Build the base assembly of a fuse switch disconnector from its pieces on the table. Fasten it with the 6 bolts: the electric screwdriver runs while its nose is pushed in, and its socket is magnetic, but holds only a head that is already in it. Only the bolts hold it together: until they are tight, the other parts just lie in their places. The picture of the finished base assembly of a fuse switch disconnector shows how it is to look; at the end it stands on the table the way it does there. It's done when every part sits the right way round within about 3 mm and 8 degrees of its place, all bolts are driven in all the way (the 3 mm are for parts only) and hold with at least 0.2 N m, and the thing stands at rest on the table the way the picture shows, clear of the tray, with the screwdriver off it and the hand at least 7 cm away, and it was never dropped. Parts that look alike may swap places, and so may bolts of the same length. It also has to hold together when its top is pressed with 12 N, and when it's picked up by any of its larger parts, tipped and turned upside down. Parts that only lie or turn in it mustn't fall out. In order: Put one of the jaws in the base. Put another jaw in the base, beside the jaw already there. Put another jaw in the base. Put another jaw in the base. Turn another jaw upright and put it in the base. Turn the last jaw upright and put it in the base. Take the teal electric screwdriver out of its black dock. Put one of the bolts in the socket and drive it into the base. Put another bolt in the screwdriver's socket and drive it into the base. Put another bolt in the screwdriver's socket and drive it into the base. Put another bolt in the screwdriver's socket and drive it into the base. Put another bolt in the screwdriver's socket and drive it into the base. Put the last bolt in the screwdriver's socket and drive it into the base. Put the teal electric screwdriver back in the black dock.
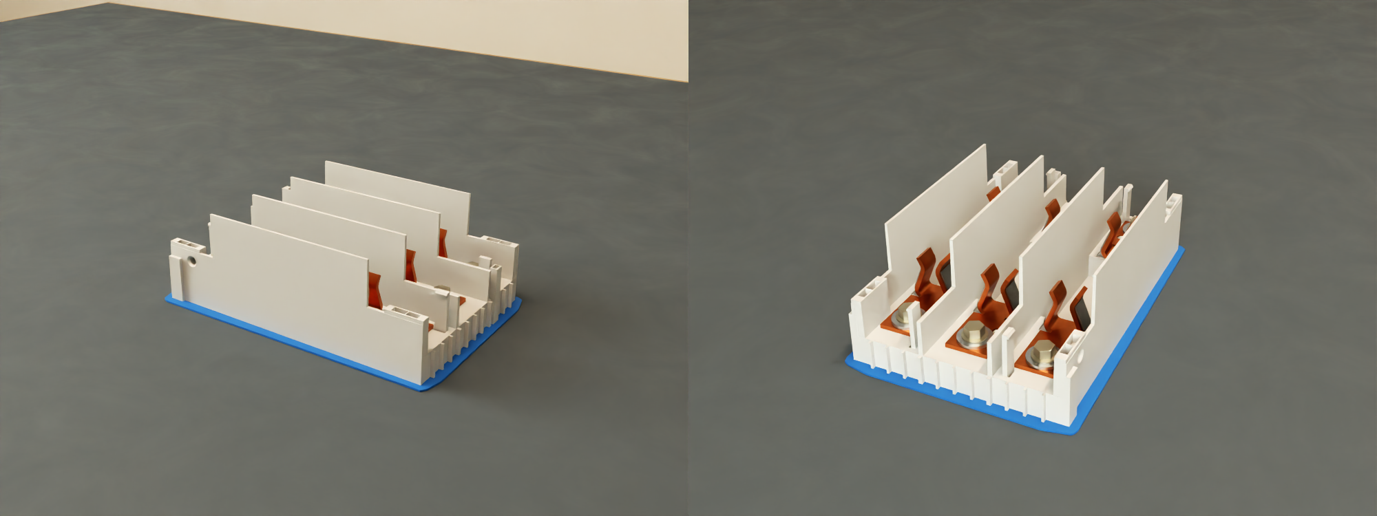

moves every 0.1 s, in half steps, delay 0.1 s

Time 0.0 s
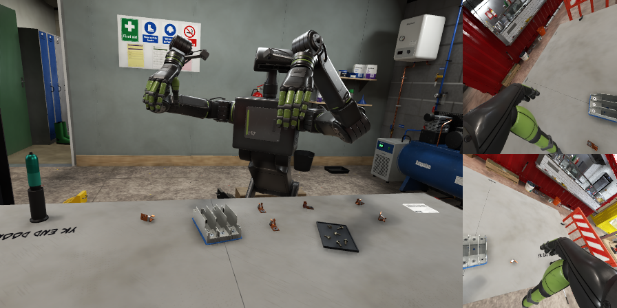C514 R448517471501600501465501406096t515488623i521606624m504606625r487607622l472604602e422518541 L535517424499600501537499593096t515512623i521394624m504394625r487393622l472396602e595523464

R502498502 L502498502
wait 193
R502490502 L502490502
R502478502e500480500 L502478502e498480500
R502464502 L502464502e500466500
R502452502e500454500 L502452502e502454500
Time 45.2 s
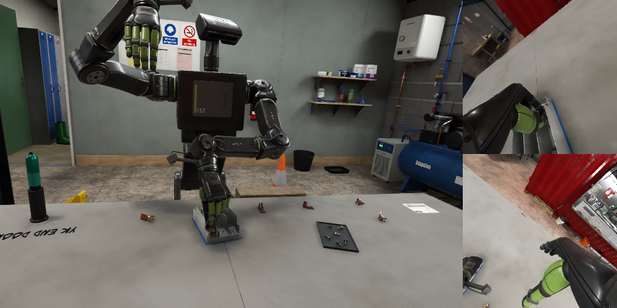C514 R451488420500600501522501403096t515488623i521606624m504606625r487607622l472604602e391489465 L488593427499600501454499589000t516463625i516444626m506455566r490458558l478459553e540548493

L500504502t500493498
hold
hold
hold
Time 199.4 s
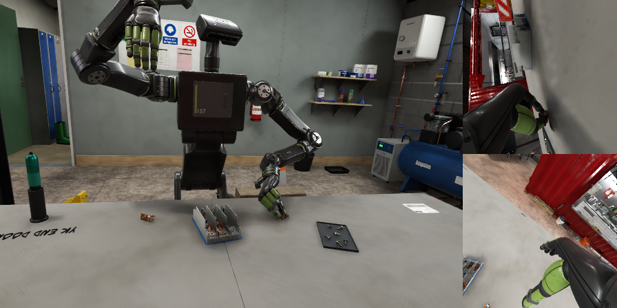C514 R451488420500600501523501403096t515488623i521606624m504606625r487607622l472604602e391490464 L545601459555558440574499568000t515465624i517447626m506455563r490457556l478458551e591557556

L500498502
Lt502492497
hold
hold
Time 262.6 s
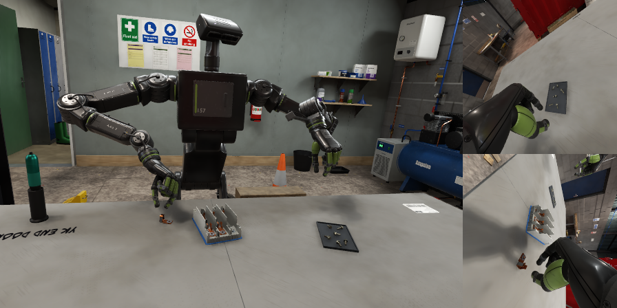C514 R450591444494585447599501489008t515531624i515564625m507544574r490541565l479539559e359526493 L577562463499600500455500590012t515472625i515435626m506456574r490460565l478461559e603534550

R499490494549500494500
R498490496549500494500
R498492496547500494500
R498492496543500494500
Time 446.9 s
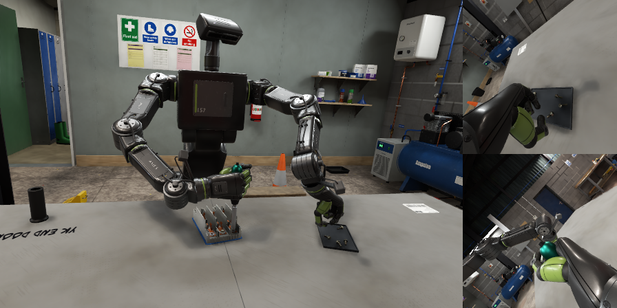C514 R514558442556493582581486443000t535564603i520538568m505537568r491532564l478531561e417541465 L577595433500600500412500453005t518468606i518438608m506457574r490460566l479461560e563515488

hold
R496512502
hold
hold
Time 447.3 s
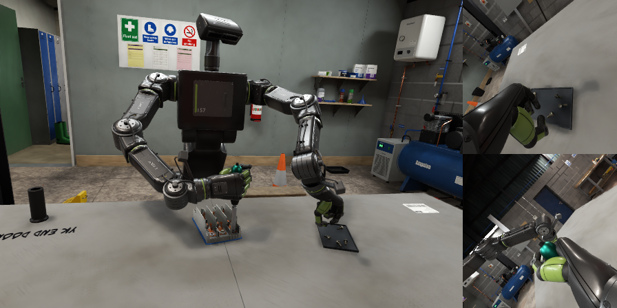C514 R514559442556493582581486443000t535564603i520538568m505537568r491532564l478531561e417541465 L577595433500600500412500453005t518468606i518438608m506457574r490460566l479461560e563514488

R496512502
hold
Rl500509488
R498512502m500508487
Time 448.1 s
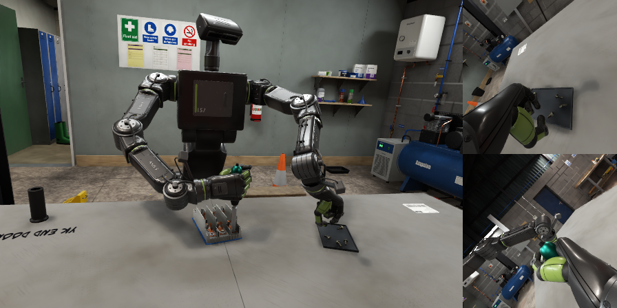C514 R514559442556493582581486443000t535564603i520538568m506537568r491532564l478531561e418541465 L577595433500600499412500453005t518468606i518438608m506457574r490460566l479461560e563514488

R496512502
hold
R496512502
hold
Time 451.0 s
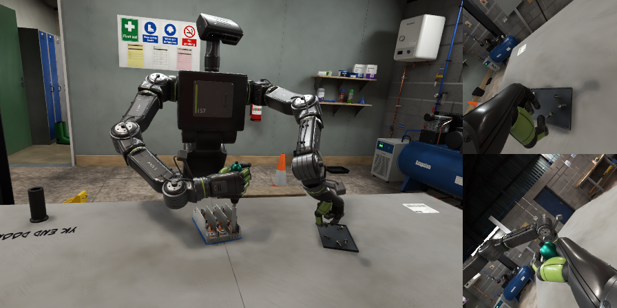C514 R514556442556491582581486443000t535564603i520538568m505537568r491532564l478531561e416543466 L577595433500600500412500453005t518468606i518438608m506457574r490460566l479461560e564514488

hold
hold
hold
hold
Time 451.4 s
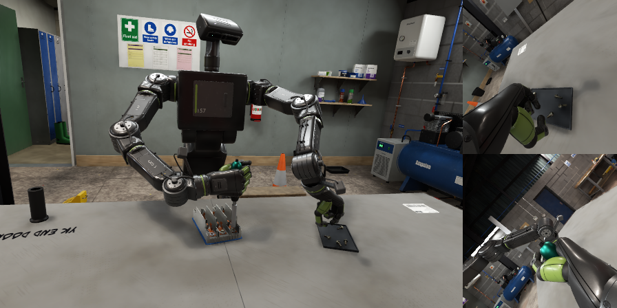C514 R514556442556491582581486443000t535564603i520538568m505537568r491532564l478531561e415543466 L577595433500600500412500453005t518468606i518438608m506457574r490460566l479461560e564514488

hold
Ri502508488
hold
hold
hold
Rr499511489
hold
Ri501508487
Rl500509488
hold
hold
hold
hold
hold
hold
Rr498511489
hold
hold
Ri500508487
hold
hold
Ri501508487
hold
Rm500508487r499511489
hold
hold
hold
hold
hold
hold
hold
hold
hold
Ri502508487
hold
hold
hold
Ri501508487
hold
hold
hold
hold
Rr499511490
hold
hold
Rl499508488
hold
hold
hold
hold
Rl500509488
hold
hold
Rl500509488
hold
Ri500508487r499511489
hold
hold
Ri501508487l501509488
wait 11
Rl500508488
hold
Ri502508487
hold
hold
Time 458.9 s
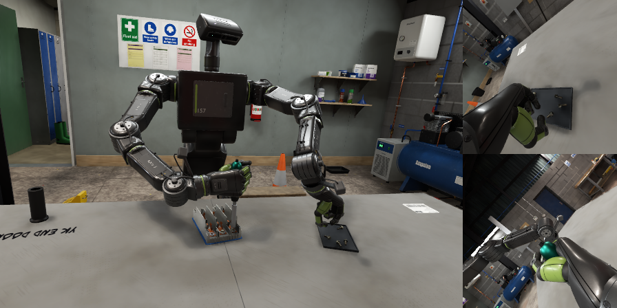C514 R514556442556491582581486443000t535564603i520538568m505537568r491532564l478531561e415543466 L577595433500600500412500453005t518468606i518438608m506457574r490460566l479461560e564514488

hold
Ri501508487
hold
Rr498511490
hold
hold
hold
hold
hold
hold
hold
Rl500509488
hold
hold
Rr499511489
hold
Ri500508487
hold
hold
hold
hold
hold
Ri501508486
hold
hold
hold
hold
hold
Ri502508487
Rr499511490
hold
hold
hold
Ri501508487
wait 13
Ri500508487m501508487
hold
hold
Ri501508487
hold
Rm500508487
hold
hold
hold
hold
hold
hold
L500506504500502500500
L500516504500504500500
Rm500508487 L500528504498506502500
L502532504498506502500
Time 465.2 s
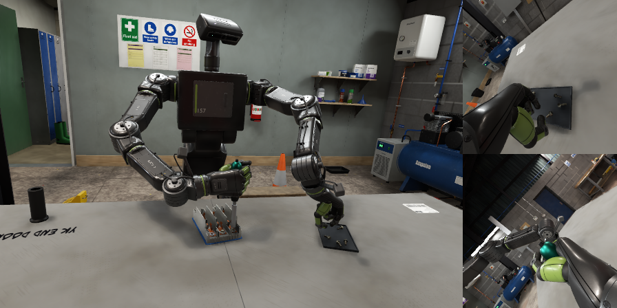C514 R514556442556491582581486443000t535564603i520538568m506537568r491532564l478531561e415543466 L577597433500600500411500454005t518468606i518438608m506457574r490460566l479461560e564515488

L502528504498504500500
R498496502498500500500 L498522504
L500514502e482510494
L500508500
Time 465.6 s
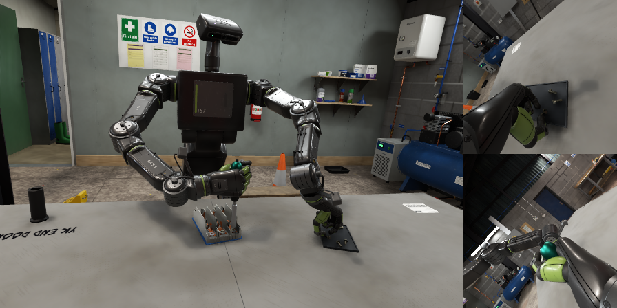C514 R514556442556491582581486443000t535564603i520538568m506537568r491532564l478531561e415543466 L577604433499600499410499456005t518468606i518438608m506457574r490460566l479461560e563519489

Ri502508487
hold
Rm499508487 Lt500501501
hold
Ri501508487 Lt500502501
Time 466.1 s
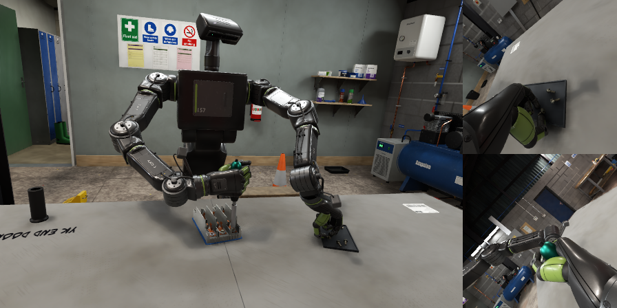C514 R514556442556491582581486443000t535564603i520538568m505537568r491532564l478531561e416543466 L577605433500600498410499456005t518468606i518438608m506457574r490460566l479461560e561520488

hold
Lt500502502
Rm500508487
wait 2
R500498502r498511489
hold
Rl500509489
Rm501508487
Ri501508487 Lt500502502e505524507
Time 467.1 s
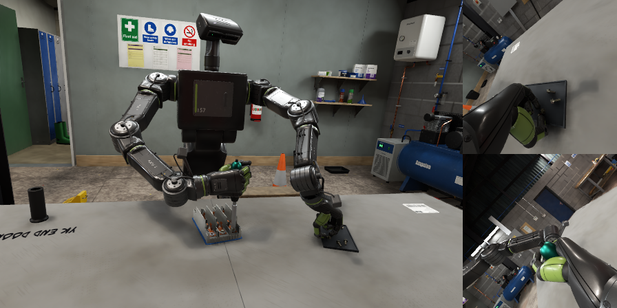C514 R514556442556491582581486443000t535564603i520538568m505537568r490532564l478531561e416543466 L577605433499600498410499456005t517468606i518438608m506457574r490460566l479461560e562520488

Lt500500501
Lt500498499i500503499m500500499r500500499l500500499
Lt500496498i501504498m500500497r500500497l501500497
hold
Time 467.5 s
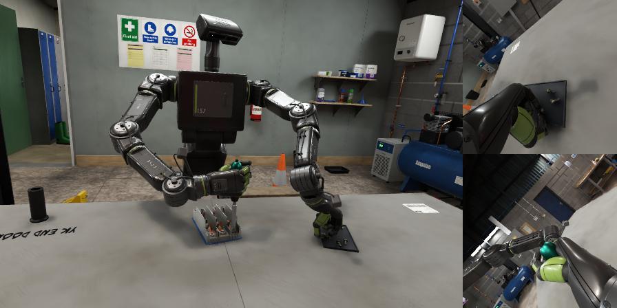C514 R514556442556491582581486443000t535564603i520538568m506537568r490532564l478531561e415543466 L577605433499600498410499457004t518467606i518439608m506457574r490460566l479461559e563522489

Rr499511490 Li500503499m500500497r500500497l501500497
L500498504i500501500m500500497r500500497l500500498
Rl500509488 Lt500499500i500501500m500500497r500500497l500500498
Rm500508486 Lt500499500i500501500m500500497r500500497l500500498
Lt500498500i500502500m500500497r500500497l500499498
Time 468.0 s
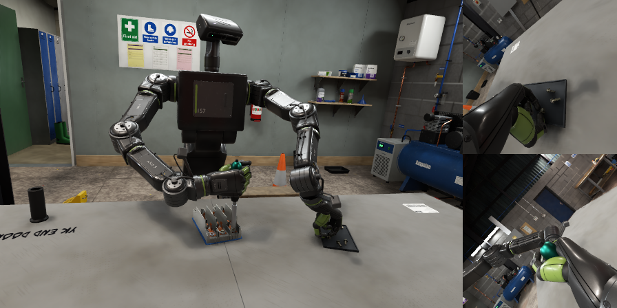C514 R514556442556491582581486443000t535564603i520538568m506537568r491532564l478531561e415543466 L577605433499600498410499457000t518464605i519443606m507457569r490460561l479461556e563522489

Lm500500497r500499498l500499498
Lt500498500i500502500m500499498
Lr499499499l500499499
Lt500498500r499499499
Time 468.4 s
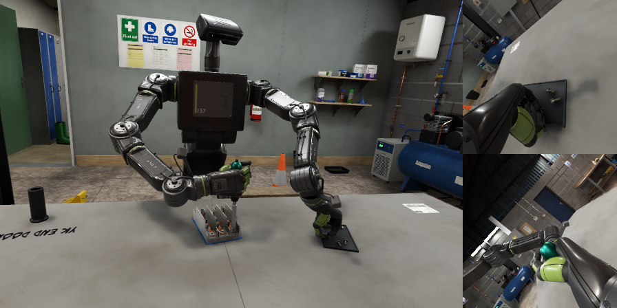C514 R514556442556491582581486443000t535564603i520538568m506537568r491532564l478531561e415543466 L577605433500600498410499457000t518462605i519444606m507457566r491459559l479460553e563522489

L502496502i500502500m500499499
L506496501r500499499
Rm499508487 L510498499t500498499
L514498497t500497499i500503499
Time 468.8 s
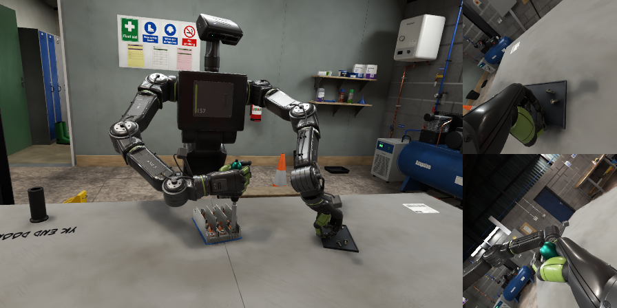C514 R514556442556491582581486443000t535564603i520538568m506537568r491532564l478531561e415543466 L578605433500600498410499456000t518461605i519445607m507455564r490458558l479459552e563522489

L516498497
Rm500508487 L512498499
L508498501t500498499i500501499
Lt500500499i500499500
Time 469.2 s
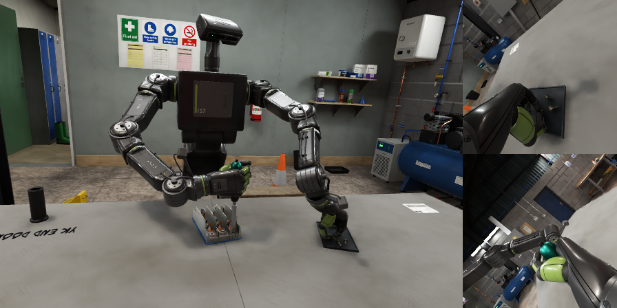C514 R514556442556491582581486443000t535564603i520538568m505537568r491532564l478531561e415543466 L581605432499600499410499456000t517461606i519445607m507455564r490458557l479459552e562523489

Lt500502500i500498500
Lt500505501i499496500
Lt500506501i499494500m500501502r500500502l500500502
Lt500505501m500501505r500500503l500500503
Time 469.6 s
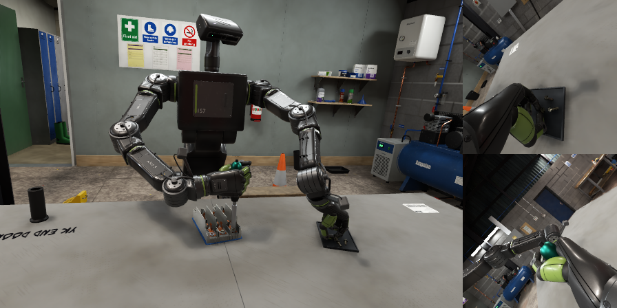C514 R514556442556491582581486443000t535564603i520538568m505537568r491532564l478531561e415543466 L582605432499600499410499457000t517464606i518442607m507455564r490458557l479459552e562523489

Ri500508488r499511489 Li499496500m500501507r500501504l500501503
Lm500500506r500500504l500500503
L500494502m500500505r500500502l500500502
L500488502t500501500i500500501m500500502r500500502l500500502
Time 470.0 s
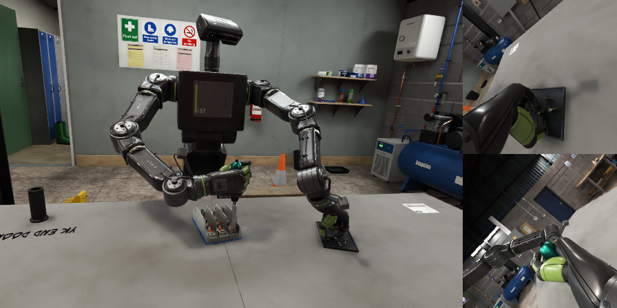C514 R514556442556491582581486443000t535564603i520538568m505537568r491532564l478531561e415543466 L582605432500600498410499457006t517468606i518437607m507457571r490459562l478460556e562523489

Rm501508487 L500480502m500500502r500500502
Ri501508487 L500472504
L500470504r500500502l500501501
L500476504r500501502l501501502
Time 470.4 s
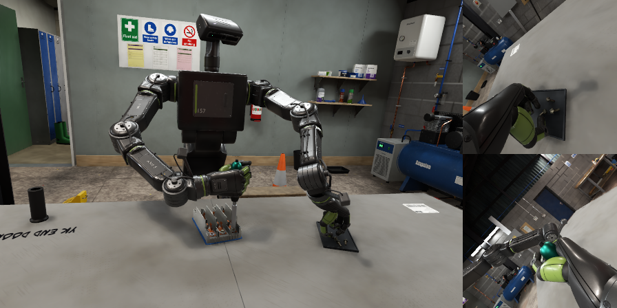C514 R514556442556491582581486443000t535564603i520538568m506537568r491532564l478531561e415543466 L582602432500600498410499456007t517469606i518437608m507457574r490458564l478460558e564521490

L498486504
hold
L500496502r500501500
hold
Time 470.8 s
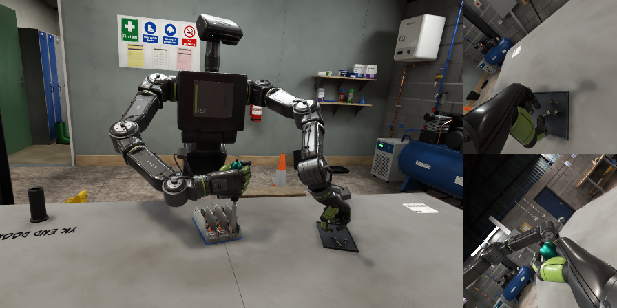C514 R514556442556491582581486443000t535564603i520538568m506537568r491532564l478531561e415543466 L582599432500600498410499457007t517469606i518437608m507457574r490459566l479461560e566519490

Ri502508487m500508487
hold
hold
hold
Rr499511490
hold
hold
Ri501508487
Rm499508488
hold
hold
hold
hold
hold
Rm500508488
hold
hold
hold
hold
Rm501508487
Ri500508487
hold
hold
Ri501508487
Rr498511489
Rm500508487
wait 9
Rr499511490
hold
Ri502508487
hold
hold
Rm499508487
Ri501508487
hold
Rm500508487
hold
hold
hold
hold
Rr499511489
hold
hold
Rl500509487
hold
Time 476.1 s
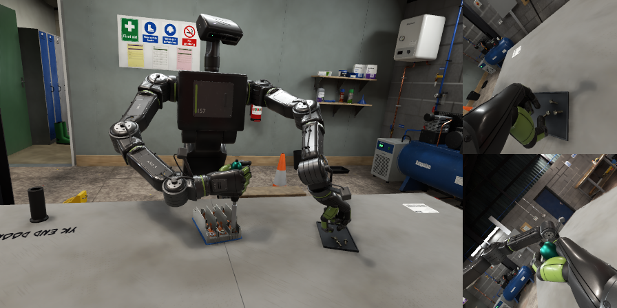C514 R514556442556491582581486443000t535564603i520538568m505537568r491532564l478531561e415543466 L582599432500600498410499457007t517469606i518437608m507457574r490460566l479461560e565519490

hold
hold
Rm501508487
Rl500509488
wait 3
Ri500508487m500508487
Rr499511490
hold
Ri501508487
L498498504500502500500
L498504504
L500510504
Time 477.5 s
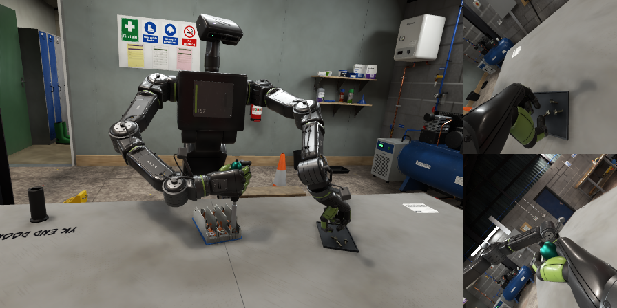C514 R514556442556491582581486443000t535564603i520538568m506537568r491532564l478531561e415543466 L582599432499600499410499457007t517469606i518437608m507457574r490460566l479461560e566519490

L498516504502502500500
L498518504
L498516502
L500512504
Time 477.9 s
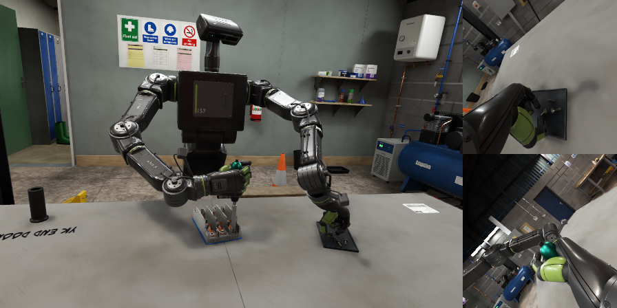C514 R514556442556491582581486443000t535564603i520538568m506537568r491532564l478531561e415543466 L582604432499600500409499458007t517469606i518437608m507457574r490460566l479461560e563522490

Rm499508487 L500508504
hold
Rr498511490
hold
L500498504
Rm500508487
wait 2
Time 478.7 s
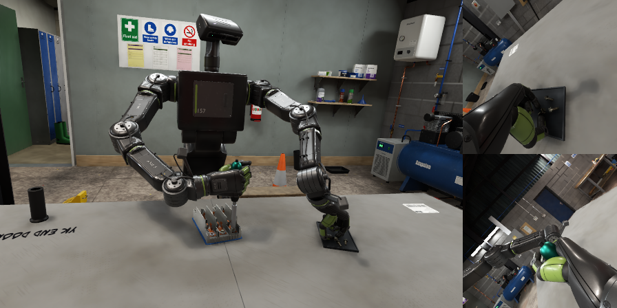C514 R514556442556491582581486443000t535564603i520538568m505537568r490532564l478531561e415543466 L582605432499600500409499458007t517469606i518437608m507457574r490460566l479461560e563523490

Ri502508487 L498498502
L498500502
Rm501508487
Rr499511490 Li500501500
Ri501508487
L500500504
Rl500509489
hold
